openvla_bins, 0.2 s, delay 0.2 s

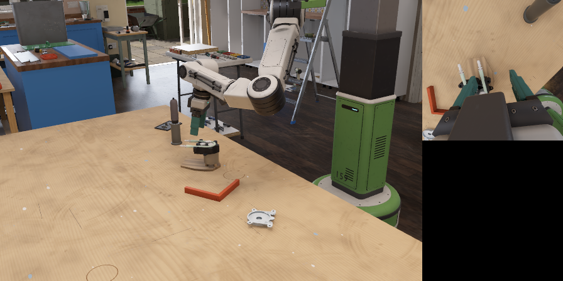R -51 -46 1579, -13 91 40, 26 -36 90, 73. Base. Camera 645, -4 -93 -36

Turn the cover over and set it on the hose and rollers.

128 128 119 127 130 123 255 128 128 128
